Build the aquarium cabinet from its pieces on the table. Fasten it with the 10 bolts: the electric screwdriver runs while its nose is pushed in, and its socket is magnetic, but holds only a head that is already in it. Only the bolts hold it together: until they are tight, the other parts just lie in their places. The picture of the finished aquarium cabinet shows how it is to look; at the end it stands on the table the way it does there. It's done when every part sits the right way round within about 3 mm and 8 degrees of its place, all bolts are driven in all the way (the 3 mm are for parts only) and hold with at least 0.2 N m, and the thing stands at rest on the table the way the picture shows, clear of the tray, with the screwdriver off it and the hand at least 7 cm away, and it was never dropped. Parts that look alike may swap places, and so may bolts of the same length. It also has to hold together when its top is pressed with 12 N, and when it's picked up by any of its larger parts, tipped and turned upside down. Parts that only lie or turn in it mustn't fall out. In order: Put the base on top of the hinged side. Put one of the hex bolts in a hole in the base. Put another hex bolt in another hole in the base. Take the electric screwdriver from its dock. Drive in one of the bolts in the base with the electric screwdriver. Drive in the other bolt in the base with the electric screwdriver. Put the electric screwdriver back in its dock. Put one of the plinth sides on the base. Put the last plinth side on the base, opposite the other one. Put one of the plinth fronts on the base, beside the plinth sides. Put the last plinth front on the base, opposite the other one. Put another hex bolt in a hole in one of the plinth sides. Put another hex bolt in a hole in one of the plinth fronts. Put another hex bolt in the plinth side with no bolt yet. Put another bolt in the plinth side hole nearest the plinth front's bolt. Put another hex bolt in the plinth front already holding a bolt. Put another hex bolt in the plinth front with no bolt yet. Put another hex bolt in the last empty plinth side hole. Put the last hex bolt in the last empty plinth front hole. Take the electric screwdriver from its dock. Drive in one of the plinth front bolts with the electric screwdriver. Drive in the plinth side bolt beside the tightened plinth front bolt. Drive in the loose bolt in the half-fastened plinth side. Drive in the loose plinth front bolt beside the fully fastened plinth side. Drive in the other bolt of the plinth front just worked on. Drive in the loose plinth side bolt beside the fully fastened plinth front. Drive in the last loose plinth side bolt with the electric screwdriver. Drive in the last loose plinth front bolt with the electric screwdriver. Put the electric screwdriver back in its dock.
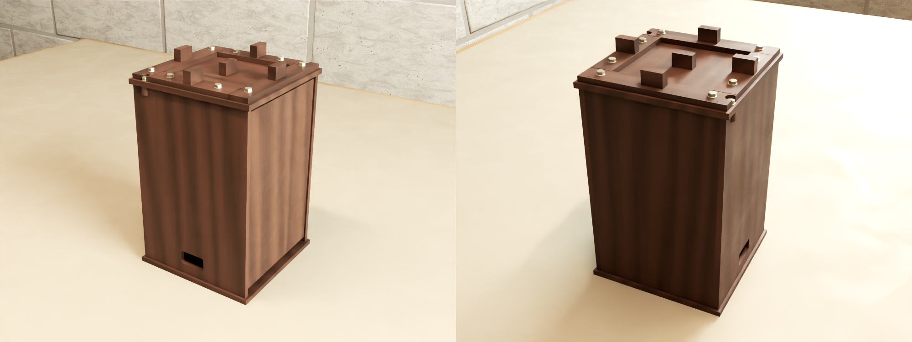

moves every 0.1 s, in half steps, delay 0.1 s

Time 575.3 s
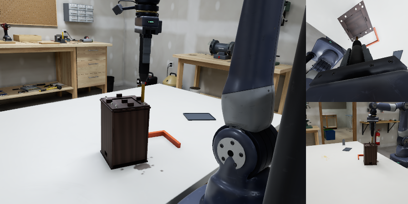C516 R495524446500600501473499596033e550466382

hold
hold
hold
hold
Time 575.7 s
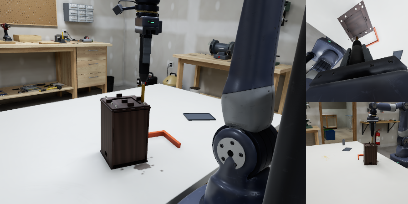C516 R495524446500600501473499596033e550466381

hold
hold
hold
hold
